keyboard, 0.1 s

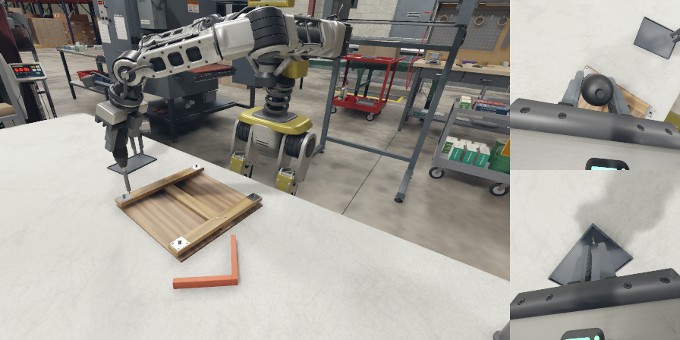R -436 453 936, 0 100 0, 91 0 42, 13. L -343 280 627, -41 90 15, 35 0 94, 36. Base. Camera 481, 2 48 88, 100 -4 0

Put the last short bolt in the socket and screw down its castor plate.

R> a1 f4 w1 L> f5 x10
